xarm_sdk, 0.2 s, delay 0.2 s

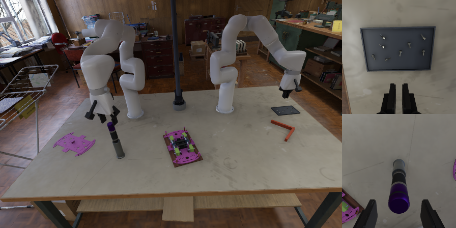R 472 -340 250, 0 0 -100, -34 -94 0, 60. L 85 722 108, 0 0 -100, 5 -100 0, 9. Camera 1165 10 724, -83 -6 -55, -2 100 -8
right.set_servo_cartesian([472.4, -339.6, 250.0, 179.9, -0.1, -20.0])
right.set_gripper_position(573)
left.set_servo_cartesian([85.1, 722.5, 107.9, 179.9, 0.1, 2.9])
left.set_gripper_position(82)

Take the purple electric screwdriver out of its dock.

right.set_servo_cartesian([471.3, -338.3, 203.8, 180.1, -0.6, -20.0])
left.set_servo_cartesian([85.0, 722.7, 107.9, 179.9, 0.1, 2.9])
left.set_gripper_position(89)
